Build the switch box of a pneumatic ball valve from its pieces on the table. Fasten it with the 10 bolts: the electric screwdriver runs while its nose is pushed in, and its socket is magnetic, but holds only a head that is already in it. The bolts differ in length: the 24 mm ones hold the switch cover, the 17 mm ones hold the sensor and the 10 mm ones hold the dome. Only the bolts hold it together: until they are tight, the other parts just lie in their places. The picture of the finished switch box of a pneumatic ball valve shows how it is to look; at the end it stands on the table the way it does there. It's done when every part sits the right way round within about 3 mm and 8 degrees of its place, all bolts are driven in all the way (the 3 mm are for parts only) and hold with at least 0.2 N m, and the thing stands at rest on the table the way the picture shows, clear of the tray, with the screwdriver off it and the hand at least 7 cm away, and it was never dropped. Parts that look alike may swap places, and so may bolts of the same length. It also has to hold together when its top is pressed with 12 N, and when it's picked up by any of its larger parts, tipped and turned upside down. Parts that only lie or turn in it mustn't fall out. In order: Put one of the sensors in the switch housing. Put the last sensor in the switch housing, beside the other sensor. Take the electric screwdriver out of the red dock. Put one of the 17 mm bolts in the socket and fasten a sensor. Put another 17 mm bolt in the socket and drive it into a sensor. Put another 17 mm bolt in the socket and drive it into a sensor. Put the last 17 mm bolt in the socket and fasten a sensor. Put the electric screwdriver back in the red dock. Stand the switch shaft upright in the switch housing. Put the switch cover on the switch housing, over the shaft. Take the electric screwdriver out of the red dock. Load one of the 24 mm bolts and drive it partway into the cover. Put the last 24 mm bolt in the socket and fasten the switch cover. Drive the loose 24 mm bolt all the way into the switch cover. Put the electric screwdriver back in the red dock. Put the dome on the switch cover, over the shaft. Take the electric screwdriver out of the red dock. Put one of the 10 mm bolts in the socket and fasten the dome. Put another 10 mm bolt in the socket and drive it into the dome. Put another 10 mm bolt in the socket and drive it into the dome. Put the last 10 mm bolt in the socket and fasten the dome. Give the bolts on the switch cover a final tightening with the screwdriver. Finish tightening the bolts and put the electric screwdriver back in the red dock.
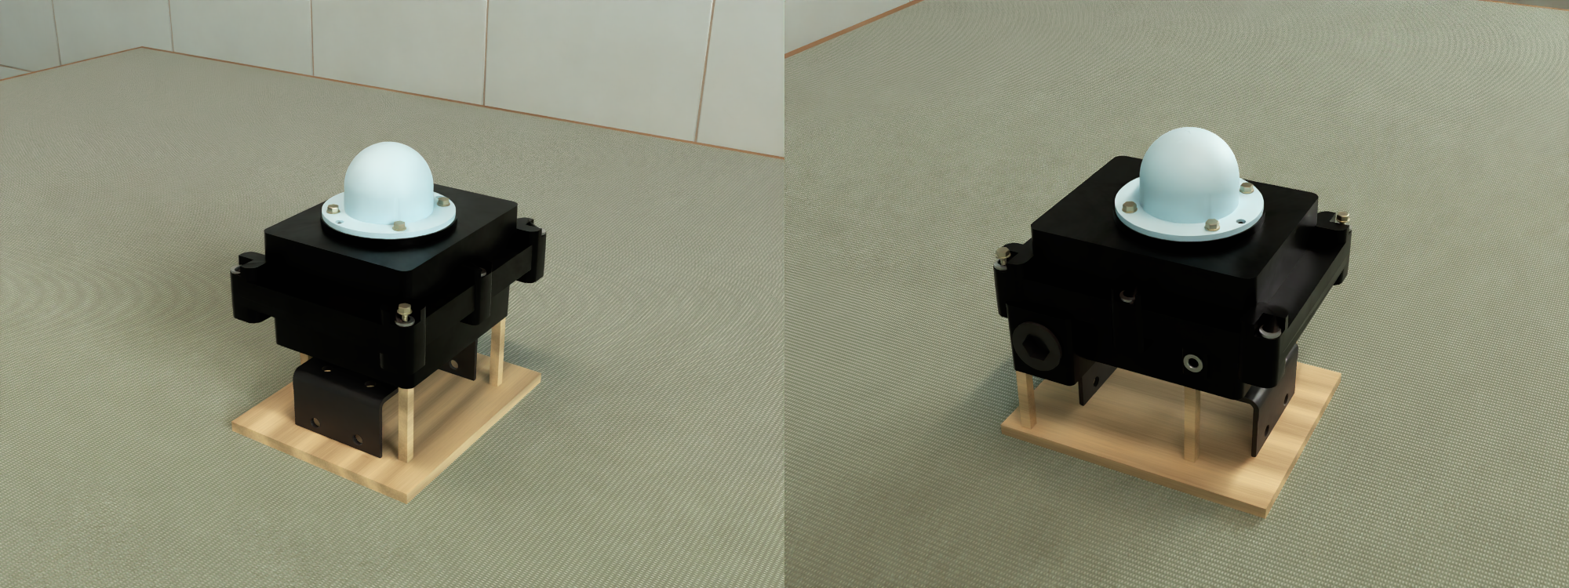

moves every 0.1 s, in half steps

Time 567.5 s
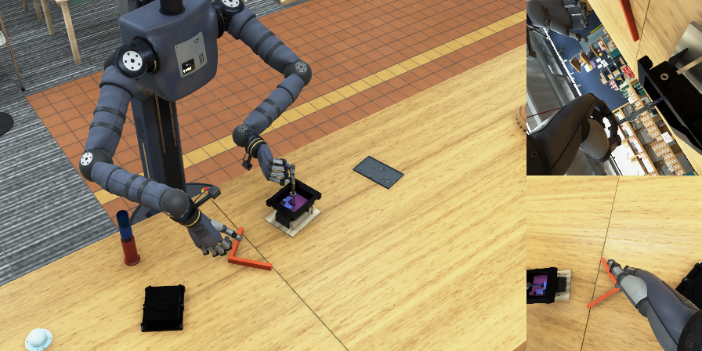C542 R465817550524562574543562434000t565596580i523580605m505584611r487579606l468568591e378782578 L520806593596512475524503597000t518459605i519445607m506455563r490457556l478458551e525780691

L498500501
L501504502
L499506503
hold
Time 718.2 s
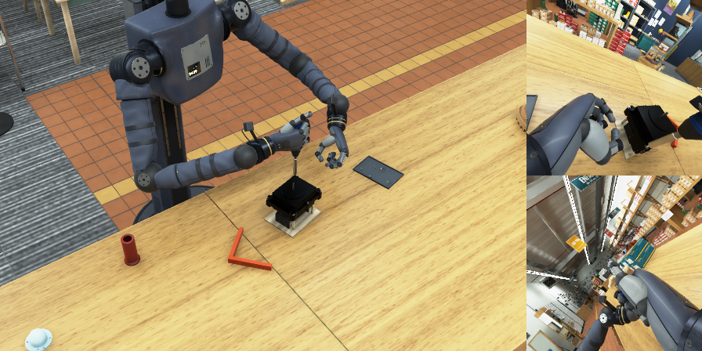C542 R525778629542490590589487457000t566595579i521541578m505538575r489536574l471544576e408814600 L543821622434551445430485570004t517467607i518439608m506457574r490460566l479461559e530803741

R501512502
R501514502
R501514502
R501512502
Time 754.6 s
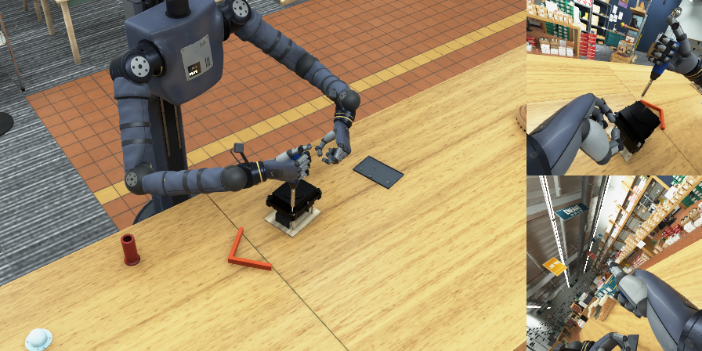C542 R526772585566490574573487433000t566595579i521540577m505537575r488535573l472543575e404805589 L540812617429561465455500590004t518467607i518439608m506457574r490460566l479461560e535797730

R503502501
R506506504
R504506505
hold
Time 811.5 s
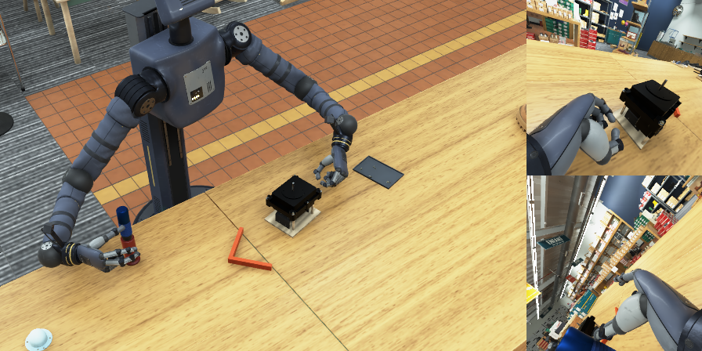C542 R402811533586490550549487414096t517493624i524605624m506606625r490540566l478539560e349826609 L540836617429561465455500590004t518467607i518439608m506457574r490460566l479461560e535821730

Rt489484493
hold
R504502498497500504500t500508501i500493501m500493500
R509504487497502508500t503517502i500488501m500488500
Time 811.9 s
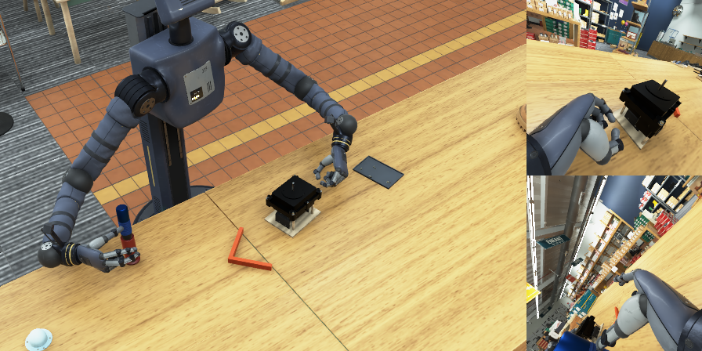C542 R402811533586491550549487414096t511486622i524604625m506605625r490540566l478539560e349826609 L540836617429561465455500590004t518467607i518439608m506457574r490460566l479461560e535821730

R512504470496506515500t503513502i500487500m500488500
R514504454495508522500t504510501i500490500m500488500
R508502441494510529500i500496500m500495500
R496504435495512531500t500504498i500498500m500496500
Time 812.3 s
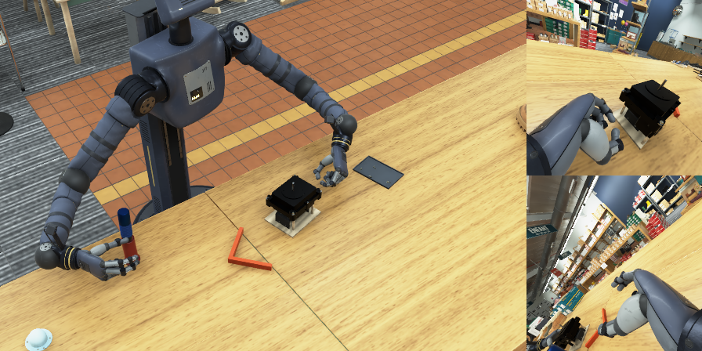C542 R405813524589506546546492412072t515503625i524589626m506590625r490540566l478539560e348820601 L540836617429561465455500590004t518467607i518439608m506457574r490460566l479461560e535821730

R486502433494512534500t500504500i500495500m500495499
R481502436494512534500t501518500i499489500m500488499r500500497l501501498
R476502440494512534500t500501500i500501500m501500500r500501500l501500500e489442463
R473504447494512534500t500496500i500504500m500504501r500500501
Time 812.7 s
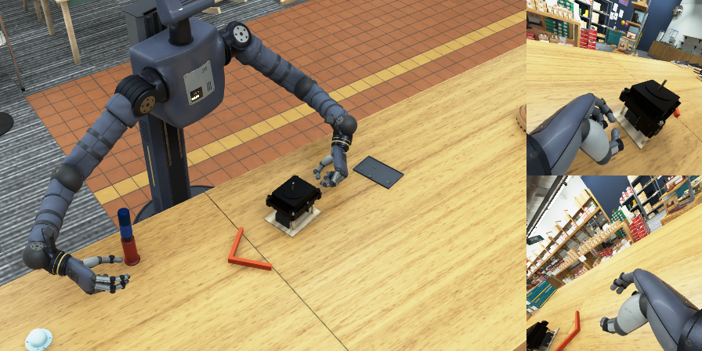C542 R401815509588530538540499408053t516514625i523582626m506582625r490540564l479539558e347807592 L540836617429561465455500590004t518467607i518439608m506457574r490460566l479461560e535821730

R468504451495512536500
R467504454494510534500m500502500
R465506454494510534500
R464506457494512534500
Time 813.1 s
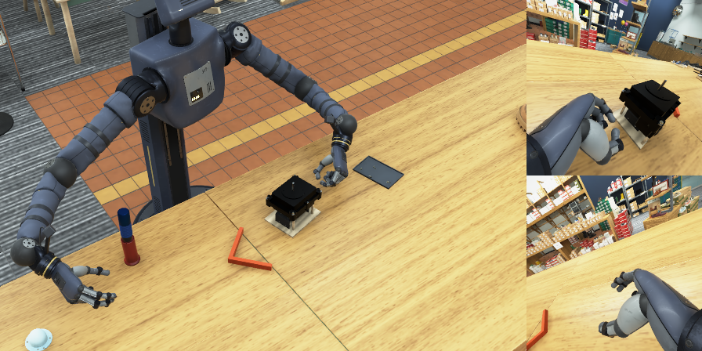C542 R393817498579553529532504405068t515505625i524588626m506588625r490540566l479539560e347796586 L540836617429561465455500590004t518467607i518439608m506457574r490460566l479461560e535821730

R461508459494512534500
R458508462494512534500
R456508463495512536500
R456512468495510536500e503454488
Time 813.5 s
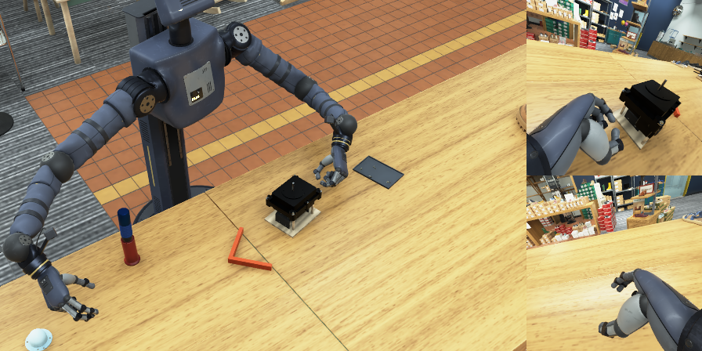C542 R384820490565573520522507403068t515505625i524588626m506588625r490540566l479539560e348787582 L540836617429561465455500590004t518467607i518439608m506457574r490460566l479461560e535821730

R455512470494510534500
R451516472494512534500
R450516473494512534500
R449516476494510534500
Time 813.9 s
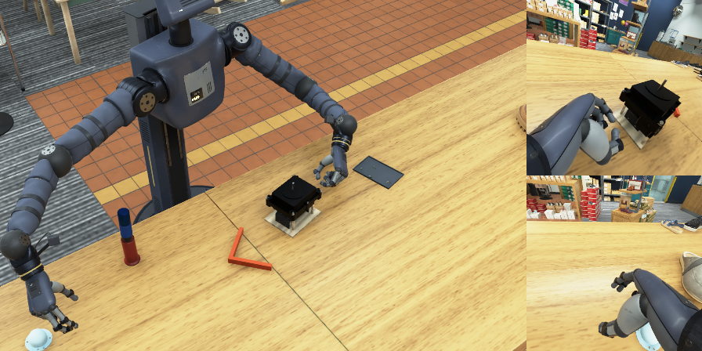C542 R372824483546588512512507401068t515505625i524588626m506588625r490540566l479539560e349780580 L540836617429561465455500590004t518467607i518439608m506457574r490460566l479461560e535822730

R449518480494510534500
R448522485494512534500
R447526490495512536500e491472504
R445530495495510536500
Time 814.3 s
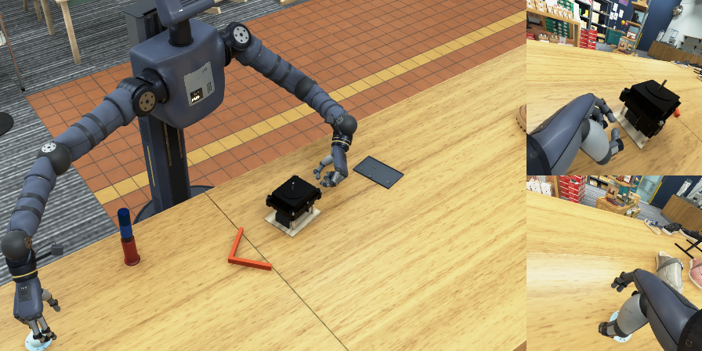C542 R360829479522597505502505400068t515505625i524588626m506588625r490540566l479539560e348777580 L540836617429561465455500590004t518467607i518439608m506457574r490460566l479461560e535821730

R444530502493510532500
R448532511494510529500
R454530515496508524500
R476534511499504512500
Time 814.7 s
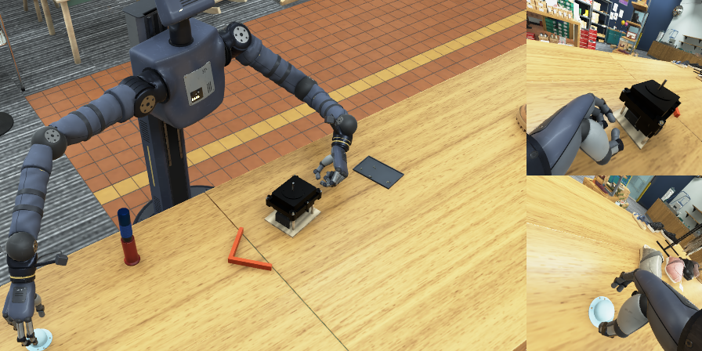C542 R348836481501600500495501400068t515505625i524588626m506588625r490540566l479539560e348764581 L540836617429561465455500590004t518467607i518439608m506457574r490460566l479461560e535821730

R490530502
R496518500
hold
hold
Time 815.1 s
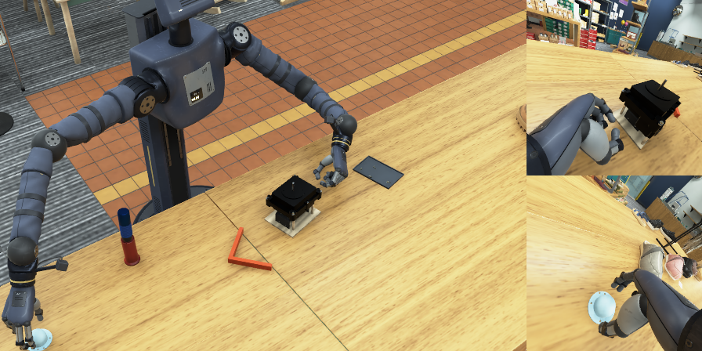C542 R346840481499600501494501400068t515505625i524588626m506588625r490540566l479539560e348766581 L540836617429561465455500590004t518467607i518439608m506457574r490460566l479461560e535821730

hold
hold
hold
hold
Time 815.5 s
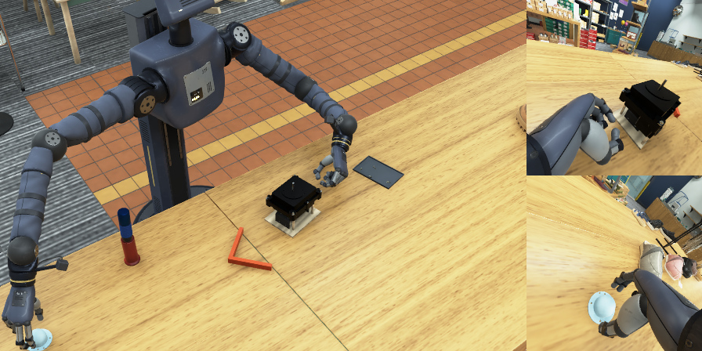C542 R346840481499600501494501400068t515505625i524588626m506588625r490540566l479539560e348766581 L540836617429561465455500590004t518467607i518439608m506457574r490460566l479461560e535821730

hold
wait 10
R502508499
R503522496
R500532496
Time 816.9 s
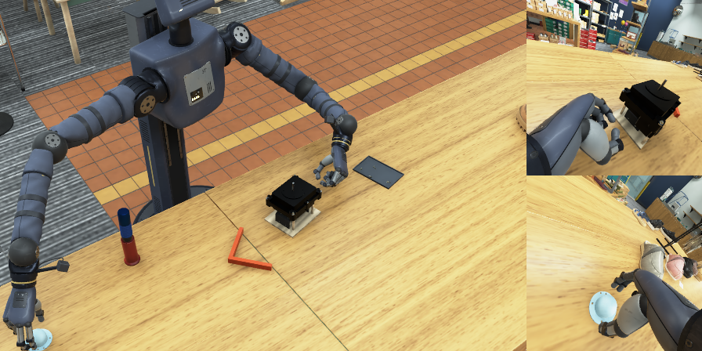C542 R347842481500600501494501400068t515505625i524588626m506588625r490540566l479539560e348769581 L540836617429561465455500590004t518467607i518439608m506457574r490460566l479461560e535821730

R498530496497500499500
R499520498
R500508500
hold
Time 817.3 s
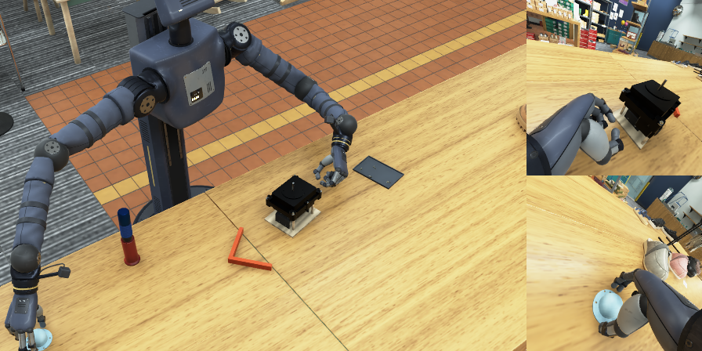C542 R347847480500600500494500400068t515505625i524588626m506588625r490540566l479539560e347775581 L540836617429561465455500590004t518467607i518439608m506457574r490460566l479461560e535821730

hold
Rt500503500i500496500m500495500
hold
Ri500496500m500495500
Rt500503500i500495500m500495500
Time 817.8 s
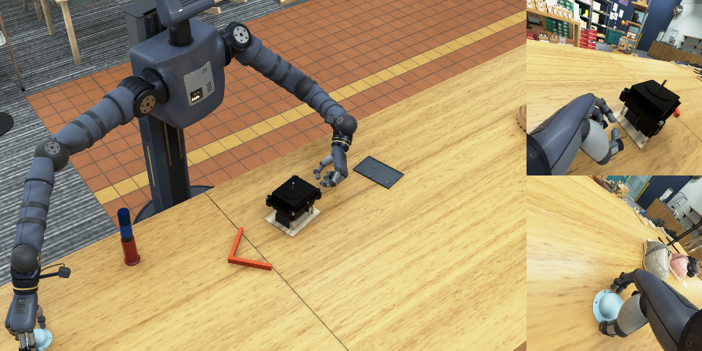C542 R346847480500600499494499400062t515507625i524584626m506583625r490540566l479539560e347775581 L540836617429561465455500590004t518467607i518439608m506457574r490460566l479461560e535821730

Rm500495500
Rt500503500i500495500m500495500
Rt500503500i500495500m500495500
Rt500503500i500495500m500495500
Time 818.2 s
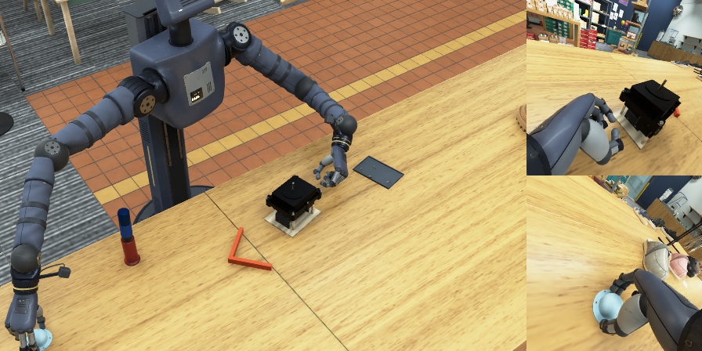C542 R346847480500600499494499400053t515510625i523579626m506577625r490540566l479539560e347775581 L540836617429561465455500590004t518467607i518439608m506457574r490460566l479461560e535821730

Rt500503500i500495500m500495500
Rt500504500i500495500m500495500
Rt500505500i500495500m500495500
Rt500505500i500494500m500495500
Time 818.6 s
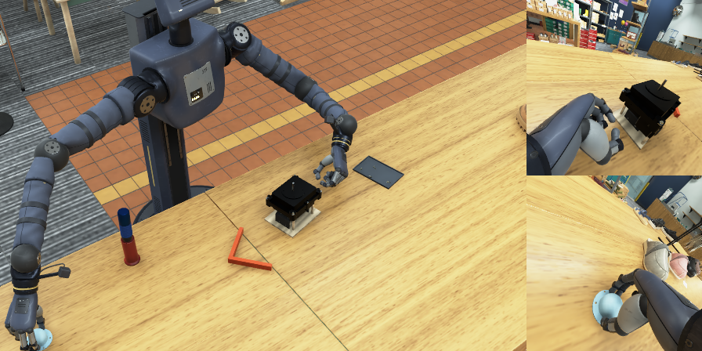C542 R346847480500600499494499400043t515514625i523572626m506572626r490540566l479539560e347775581 L540836617429561465455500590004t518467607i518439608m506457574r490460566l479461560e535821730

Rt500500499i500494500m500499500
Rt500502499i500499499m500499499
Rt500507499i500499499m500498499r500500499l500500499
Rt500513499i500497499m500495499r500500497l500500498
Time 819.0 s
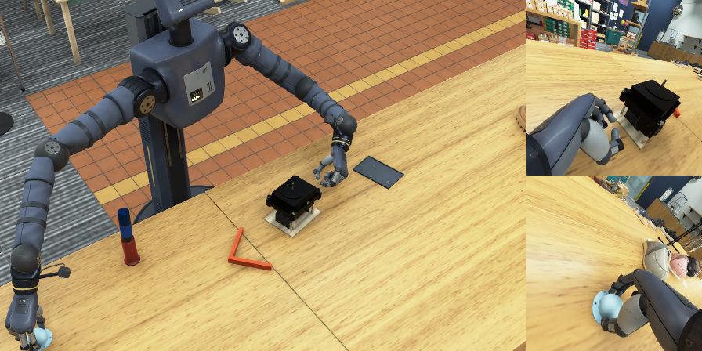C542 R346847480500600499494499400041t515515624i524570625m506570625r490540566l479539559e347775581 L540836617429561465455500590004t518467607i518439608m506457574r490460566l479461560e535821730

Rt501513498i499495499m500494498l501500497
Rt501511499r500500497
Rt501512499i499493499m500492498r500500497l501500497
hold
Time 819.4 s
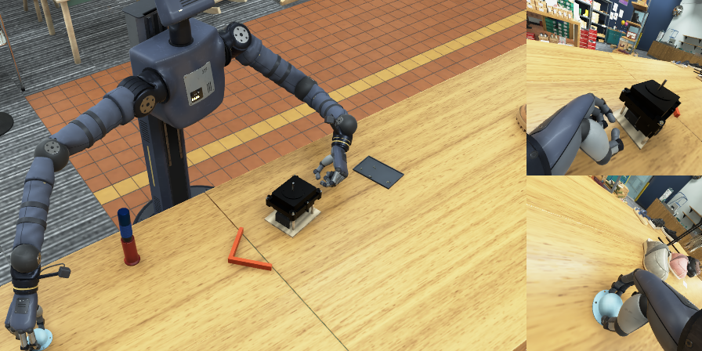C542 R346847480500600499494499400039t516516624i524570625m507570625r490540562l480539556e347775581 L540836617429561465455500590004t518467607i518439608m506457574r490460566l479461560e535821730

Rr500500497l500500498
Rt500513498m499494498r500501497l500500498
Rl500500498
Rr500501497l500501498
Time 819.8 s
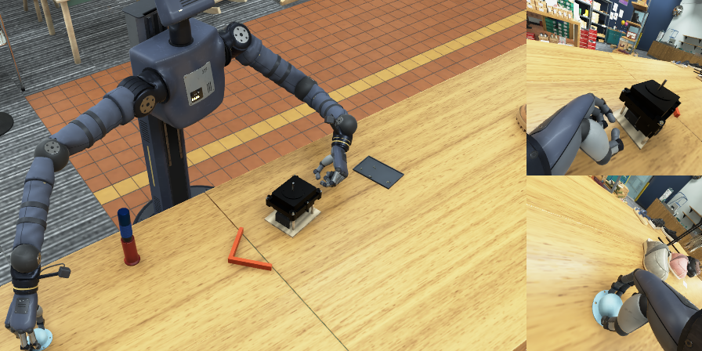C542 R346847480500600499494499400038t515516625i524569625m506569625r490541559l479539553e347775581 L540836617429561465455500590004t518467607i518439608m506457574r490460566l479461560e535821730

R500494500
R500488500r500501498
R500482500l500501499
R500478500r500501499
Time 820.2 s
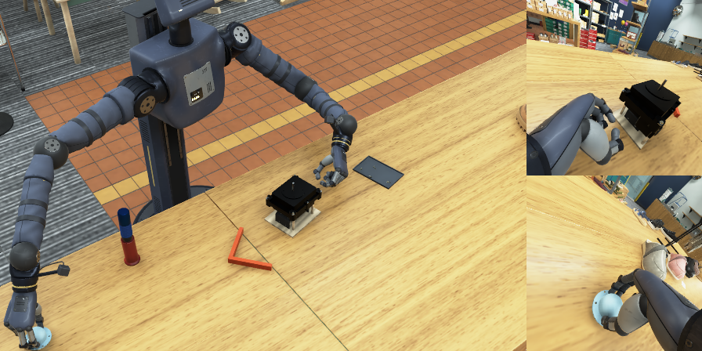C542 R346844480500600499494499400038t515516625i524569625m506569625r490541557l479540552e347773581 L540836617429561465455500590004t518467607i518439608m506457574r490460566l479461560e535821730

R500474500r500501499
R500474500l500501500
R500480500r499501499
Rl500501500
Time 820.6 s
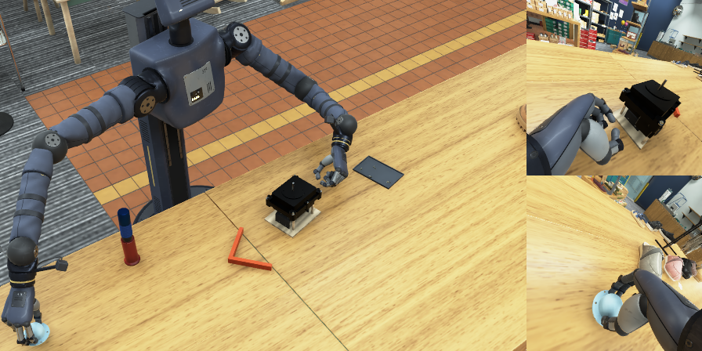C542 R346839480500600499494499400038t515516625i524569625m506569625r490543556l479541551e348767580 L540836617429561465455500590004t518467607i518439608m506457574r490460566l479461560e535821730

R498498501
hold
hold
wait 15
Rm501493498
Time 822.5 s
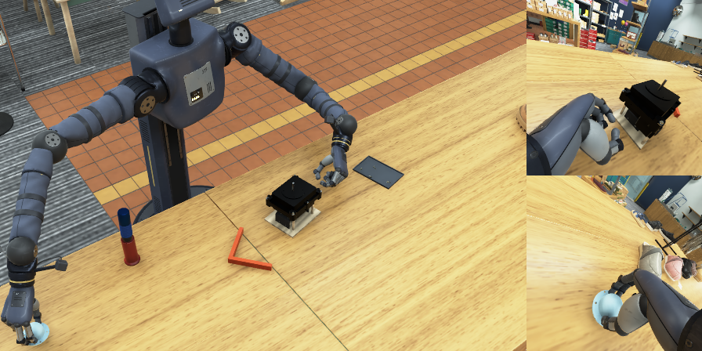C542 R346839480500600499494499400038t515516625i524569625m506569625r489543556l478542551e348767580 L540836617429561465455500590004t518467607i518439608m506457574r490460566l479461560e535821730

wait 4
Rt501513498
hold
hold
hold
R500496500 L500498500
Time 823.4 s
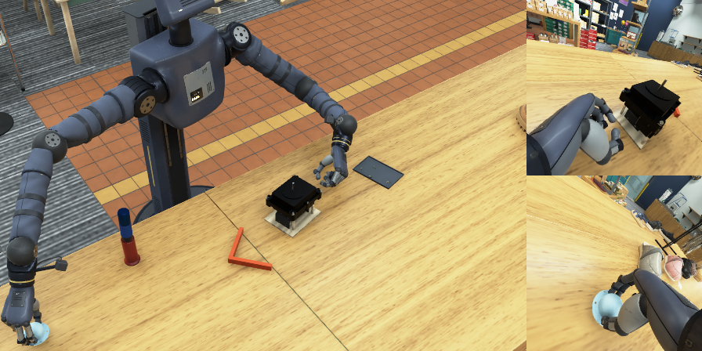C542 R346839480500600499494499400039t515516625i524569625m507569625r489543556l478542551e348767580 L540836617429561465455500590004t518467607i518439608m506457574r490460566l479461560e535821730

R500488500 L500488500e501486502
R500474500 L500472500e501470502
R500460500 L501458502e500458500
R501448502 L499452503e498450501
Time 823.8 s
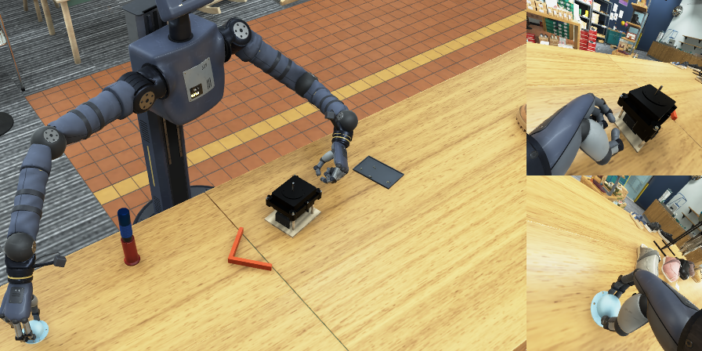C542 R346834480500600500494500400038t515516624i524569625m507569625r489543556l478542551e348762580 L540831617429561465455500590004t518467607i518439608m506457574r490460566l479461560e536816730

R501440502 L500444500e498440501
R500436500e502436499 L500438500e497434499
R500438500 L501438502e495432498
R498442501e499442498 L500442500e490434498
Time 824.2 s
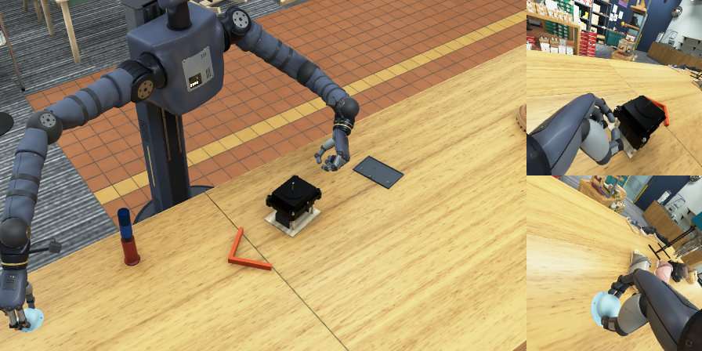C542 R346820480500600499494499400038t515516624i524569625m507569625r489543556l478542551e348749580 L540817617429562465456500590004t518467607i518439608m506457574r490460566l479461560e537804730

R501450502e497448499 L498450501e488440497
R500462500t501513498 L498462501e486450498
R500476500 L501476502e485464496
L500490500e488480497
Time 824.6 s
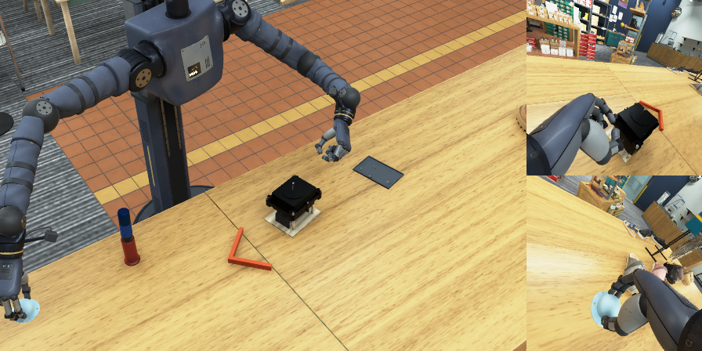C542 R346812480500600500494500400038t515516624i524569625m507569625r489543556l478542551e348740580 L540809618429561465456500590004t518467607i518439608m506457574r490460566l479461560e537795730

hold
hold
hold
Rt502513498
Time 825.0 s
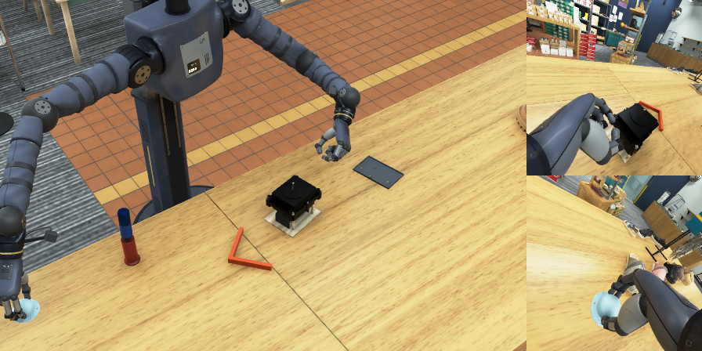C542 R346812480500600500494500400038t515516624i524569625m507569625r489543556l478542551e348740580 L540809617429561465455500590004t518467607i518439608m506457574r490460566l479461560e536794730

hold
hold
Rt500513498
hold
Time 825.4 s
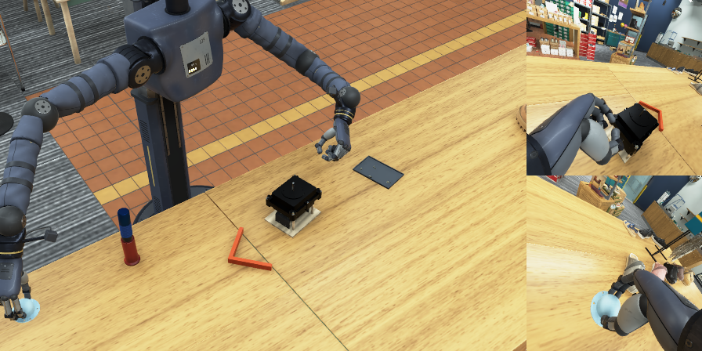C542 R346812480500600500494500400038t516516624i524569625m507569625r489543556l478542551e348740580 L540809617429561465455500590004t518467607i518439608m506457574r490460566l479461560e536794730

hold
hold
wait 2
Rm499493497
hold
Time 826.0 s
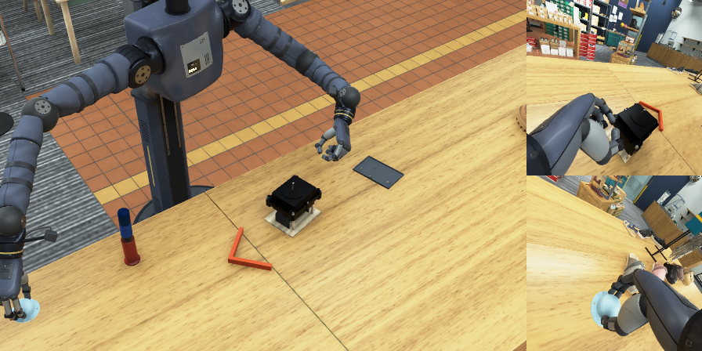C542 R346812480500600499494499400038t516516624i524569625m507569625r489543556l478542551e348740580 L540809617429561465455500590004t518467607i518439608m506457574r490460566l479461560e536794730

hold
Rm500494498
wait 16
Rt500512498
hold
hold
Rt500513498
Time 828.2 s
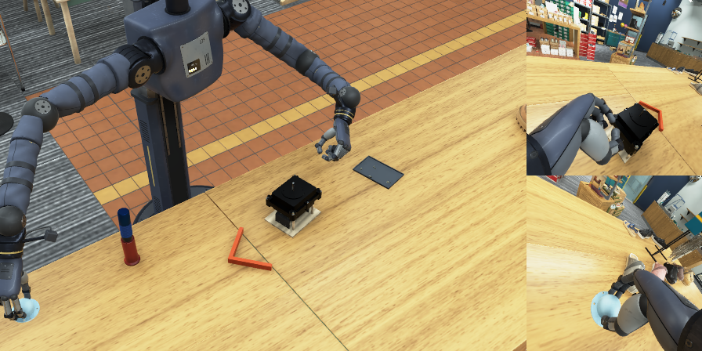C542 R346812480500600499494499400038t516516624i524569625m506569625r489543556l478542551e348740580 L540809617429561465455500590004t518467607i518439608m506457574r490460566l479461560e536794730

hold
hold
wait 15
R506498499 L502500504 B500500506
R523498493500498500500 L509500514500498500500 B500500518
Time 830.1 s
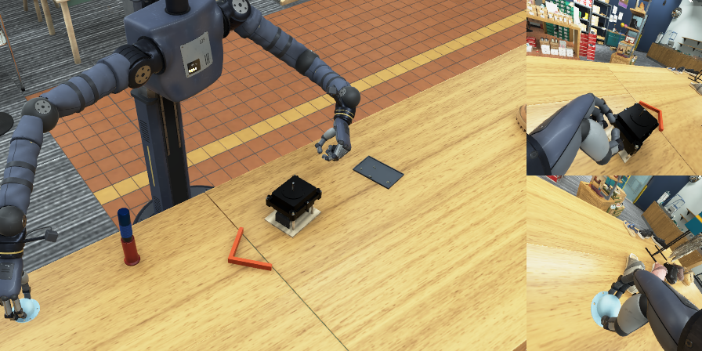C542 R348812479500600499495499400038t515516624i524569625m506569625r489543556l478542551e349740580 L540809618430561464455500589004t518467607i518439608m506457574r490460566l479461560e536794731

R554500483501494502500e499588503 L522500532500492500500 B500500533
R602498481503492488500e517598494 L531500547498488501500e498498547 B500500546
R593552514516492492500e533566486 L530500554498490501500 B500500557
R572608550529490500500 L524498551500490500500 B500500565
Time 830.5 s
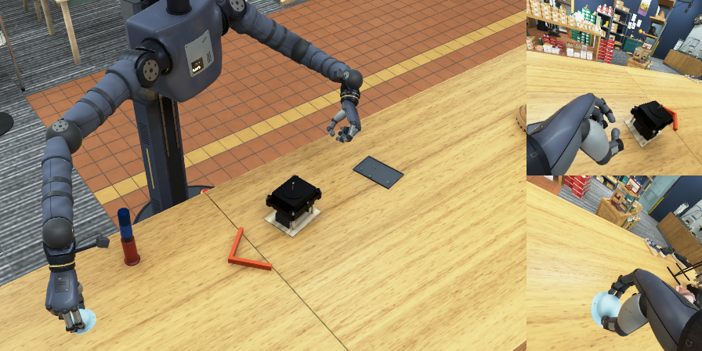C542 R391815473503600505513505401038t515516624i524569625m506569625r489543556l478542551e368754571 L554808643438561451438501579004t518467607i518439608m506457574r490460566l479461560e530793754

R543626564530492503500 L516506543501490502500 B500500570
R514584549521496503500 L510498531500494500500 B500500572
R506546532512498503500 L503498521500496500500 B500500572
R502514513 B500500568
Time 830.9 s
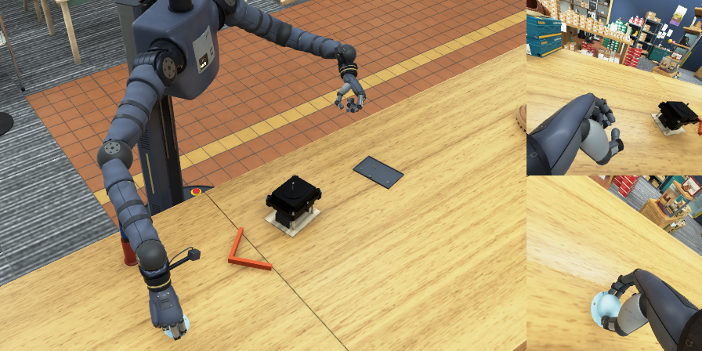C542 R445835484496597522537522410038t515516624i524569625m506569625r489543556l478542551e401763563 L565808681453561436419500559004t518467607i518439608m506457574r490460566l479461560e513792783

R498484492496500497500 L497500495500502500500 B500500561
R494452468488502494500 L498500477500506500500 B500500551
R492418446481504492500 L497500461500508500500 B500500539
R490382427470506488500 L498500450500510500500 B500500525
